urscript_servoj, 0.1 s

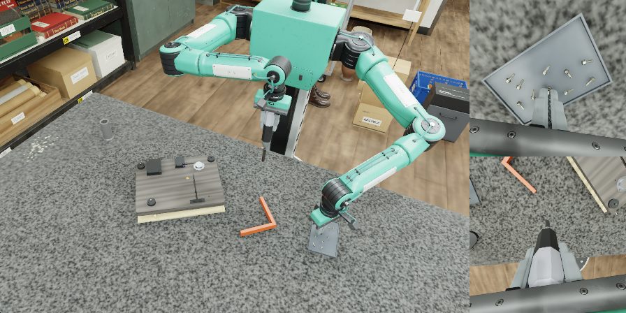R joints 89 11 -80 101 91 -100 85, 489 59 1055, 0 0 -100, 8 -100 0, 32. L joints 66 49 -86 86 77 -75 -88, 613 333 775, -2 -2 -100, 81 -58 0, 2. Torso joints 639. Base. Camera 1359 272 1751, -67 -25 -69, -40 91 6
servoj([1.5615, 0.1913, -1.3884, 1.7651, 1.5967, -1.7453, 1.4907]) # right
rq_move(180) # right
servoj([1.1556, 0.8627, -1.5059, 1.5039, 1.3399, -1.3005, -1.5377]) # left
rq_move(251) # left
set_torso([0.639])
set_base([0.000, 0.000, 0.0000])

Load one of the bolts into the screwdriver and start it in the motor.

servoj([1.5632, 0.1914, -1.3869, 1.7660, 1.5980, -1.7466, 1.4918]) # right
rq_move(204) # right
servoj([1.1711, 0.8738, -1.4972, 1.5234, 1.3488, -1.3233, -1.5338]) # left
rq_move(255) # left
